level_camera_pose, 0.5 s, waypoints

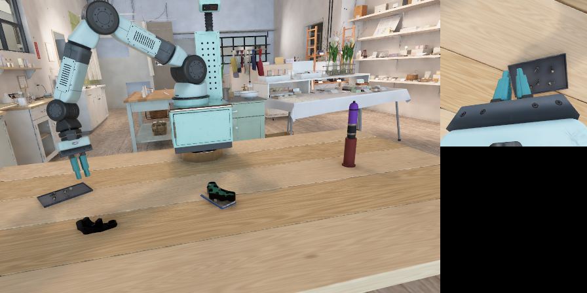R -488 330 835, 19 96 -21, -73 0 -68, 16. Camera 392, -2 29 96, 100 6 0
R378582459519596479427500432016

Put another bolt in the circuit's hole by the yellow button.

R362587463506599491418500442016
